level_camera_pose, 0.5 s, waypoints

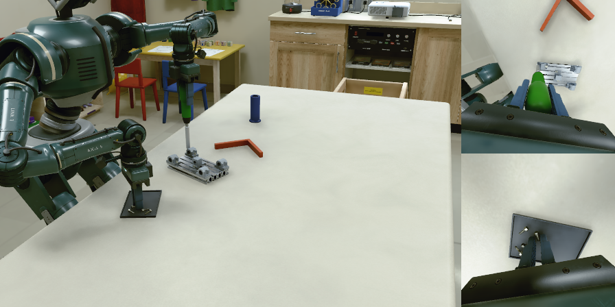R -263 666 1210, 0 100 0, -44 0 90, 11. L -149 472 1538, 0 100 0, 62 0 -78, 36. Base. Camera 682, 0 39 92, 100 1 0
R434667553500600500456500590011 L463618635500600500562500422036 B500500500

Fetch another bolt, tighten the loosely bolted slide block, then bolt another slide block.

R434667553500600500456500590000 L463619634500600500562500422026
